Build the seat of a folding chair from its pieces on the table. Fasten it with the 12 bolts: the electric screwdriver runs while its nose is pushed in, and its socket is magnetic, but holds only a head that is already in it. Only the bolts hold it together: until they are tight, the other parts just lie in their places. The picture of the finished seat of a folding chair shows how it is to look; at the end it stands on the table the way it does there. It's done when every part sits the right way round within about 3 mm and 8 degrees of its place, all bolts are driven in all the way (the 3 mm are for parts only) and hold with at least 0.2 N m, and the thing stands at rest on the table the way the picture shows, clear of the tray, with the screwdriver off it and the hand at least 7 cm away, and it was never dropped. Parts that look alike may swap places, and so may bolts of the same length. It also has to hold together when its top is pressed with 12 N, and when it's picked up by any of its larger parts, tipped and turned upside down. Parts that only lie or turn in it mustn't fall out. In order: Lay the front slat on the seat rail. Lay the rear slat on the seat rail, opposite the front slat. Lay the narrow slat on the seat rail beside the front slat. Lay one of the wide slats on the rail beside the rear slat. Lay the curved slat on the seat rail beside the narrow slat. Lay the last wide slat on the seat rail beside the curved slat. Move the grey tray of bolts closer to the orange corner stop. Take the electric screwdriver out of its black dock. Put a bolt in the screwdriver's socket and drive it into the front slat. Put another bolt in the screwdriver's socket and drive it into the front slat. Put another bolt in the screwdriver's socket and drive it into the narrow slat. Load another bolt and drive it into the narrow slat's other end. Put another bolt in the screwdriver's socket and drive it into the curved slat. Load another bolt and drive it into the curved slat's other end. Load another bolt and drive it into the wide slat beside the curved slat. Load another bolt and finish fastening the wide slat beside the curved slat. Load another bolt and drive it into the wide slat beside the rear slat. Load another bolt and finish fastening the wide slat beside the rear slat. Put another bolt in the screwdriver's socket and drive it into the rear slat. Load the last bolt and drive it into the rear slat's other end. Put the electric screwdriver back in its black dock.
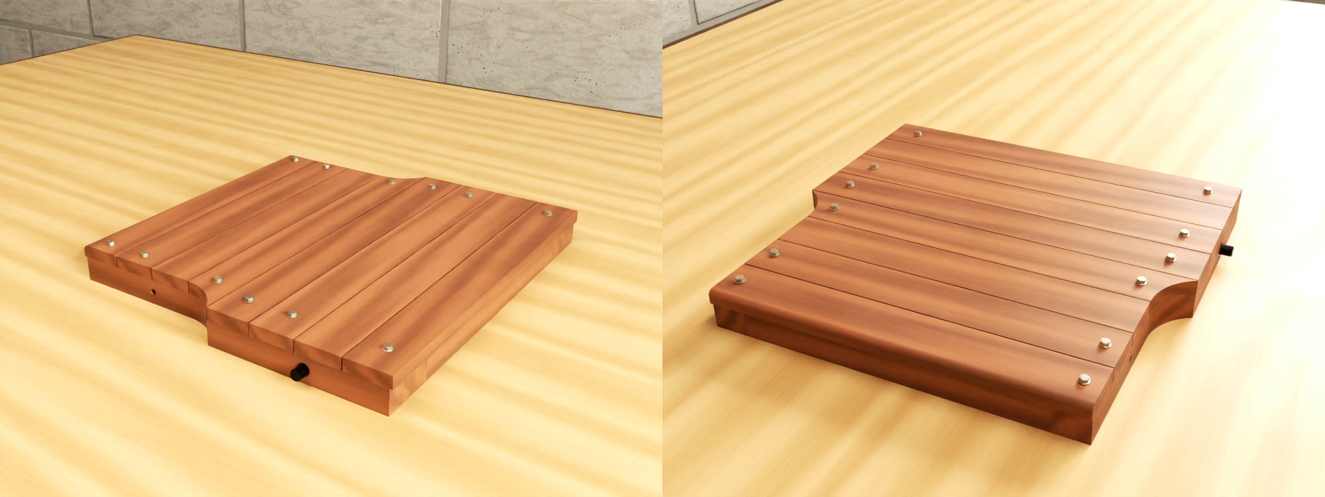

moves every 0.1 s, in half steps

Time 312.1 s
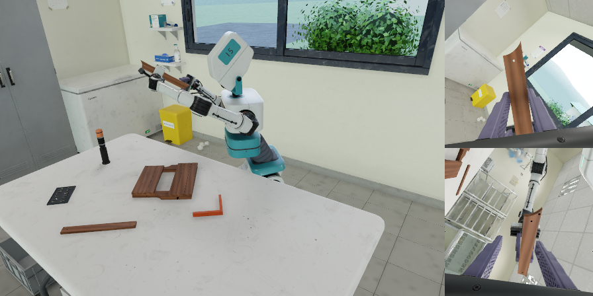C526 R425625722471476407548413507066e493690814 L398600703486500599552415508035e465616590

R504474504498502508500 L501498486500496500500 B500500436
R506462506497502514500 L497500480500496500500 B500500443
R500474496499498510500e490480507 L495500474500494500500 B500500451
R491492482500494502500 L492500470500492500500 B500500461
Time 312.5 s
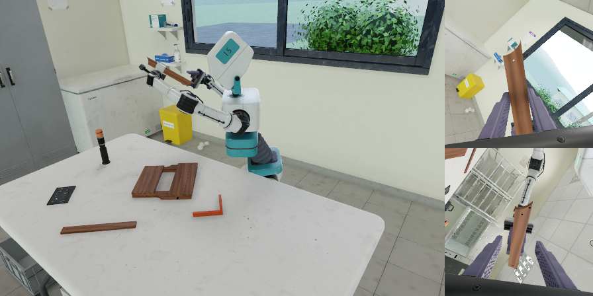C526 R433619740457473414555416499066e514687819 L402600722500500600553415500035e450616599

R485500471500492500500e483472509 L490500463500492500500 B500500472
R484500469500492500500 L488500457500492500500 B500500484
R482500467500492500500e474476507 L488500455500490500500
R484500469500490500500e470478504 L488500459500490500500
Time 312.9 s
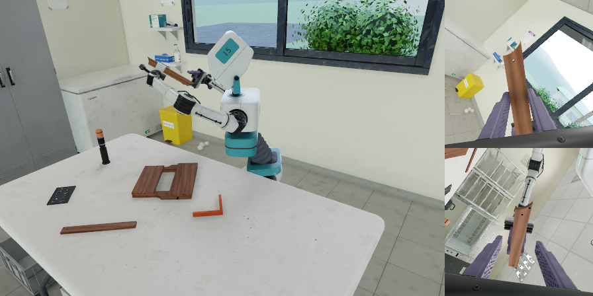C526 R433619739457473414555416499066e516682821 L402600721499500600553415501035e449616596

R487500477 L492500470500494500500
R493500490500496500500e488492501 L495500484
R498500496
hold
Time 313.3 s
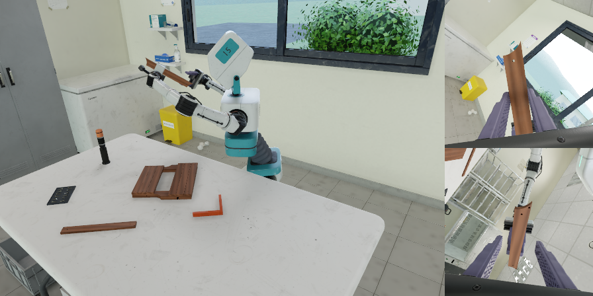C526 R431619735461473412555416501066e513679821 L401600716496500600553415502035e451617593

R500500500
R498500500e506490504 L500498498500498500500
hold
hold
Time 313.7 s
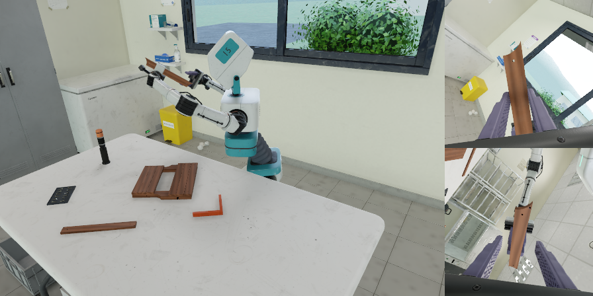C526 R431619735461473412555416501066e513678822 L401599716495500600553415503035e451616592

hold
hold
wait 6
R498506502504502498500 L500506494498500502500
R496518504510504497500 L503514486494500504500
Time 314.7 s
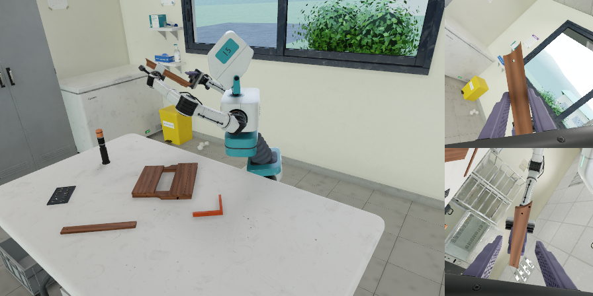C526 R430620735460476412554416499066e514677822 L401600715495501600554416504035e451616592

R492536506520508491500e516478507 L503526474488500507500
R488552507531512486500 L506542462481502511500
R483568511541514482500 L505556448475504515500
R481578515547516480500 L505572436469504518500
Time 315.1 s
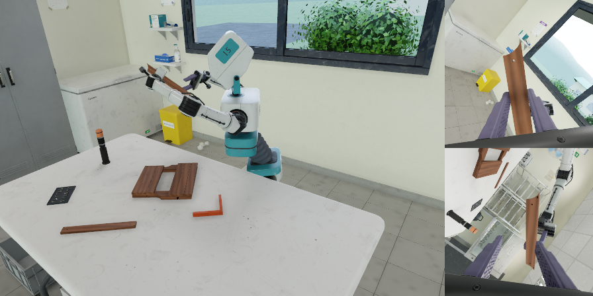C526 R427632737451503413543414472066e519668825 L402611706496516599562423515035e455616587

R483582521547516480500 L504582430465504520500
R487582521547516480500 L506586428463506520500e529494476
R489582521549516479500 L506586424463508520500
R491582524549516479500 L508586420463510518500
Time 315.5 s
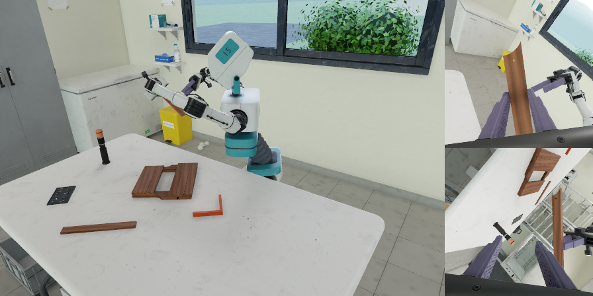C526 R424650742445540427526425439066e516663825 L403629689495541591574440531035e462616581

R489582525549516479500 L508586418463512518500
R489580525549516479500 L510586420461514518500
R489576525551514479500 L508586420461514518500
R489576525551514477500 L506586420463514516500e507516480
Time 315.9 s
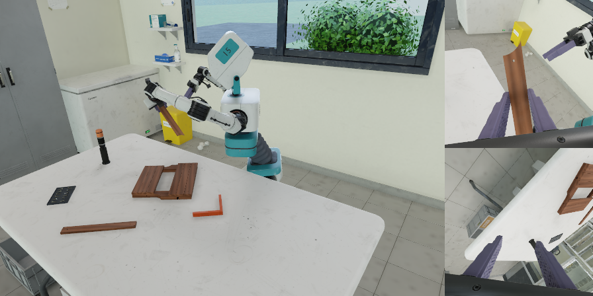C526 R422667747447572455507450413066e502663822 L405648672496564577585461537035e466617576

R489576527549514477500 L504586420463516514500e501526480
R490578530549514477500 L504584420463518514500
R494572530547512476500 L506582418463520512500e503522484
R497562526543510478500e443478471 L510582414463520512500
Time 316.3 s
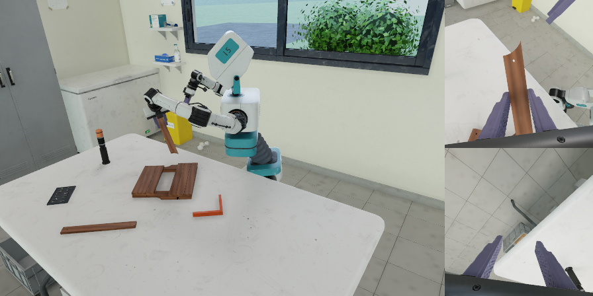C526 R420683753459590488492484402066e485662815 L406667654498582557593480532035e467623571

R497548522533510484500e463472478 L510584414463520510500
R499532516523506489500 L510582416461522510500e501526486
R500520508512502493500e486490491 L508580416462522508500
R500510502 L507582412464522506500e503530488
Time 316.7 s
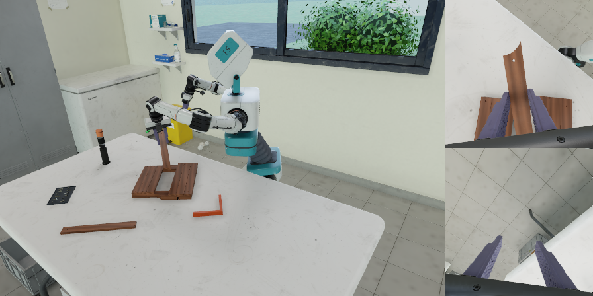C526 R419690756466594504488500401066e479658812 L408685635499595533598494520035e468627567

Re502492502 L508574414466522504500e501536488
R502502500500500500500 L510578418464522502500
L506564428468520502500
L507554440474516501500
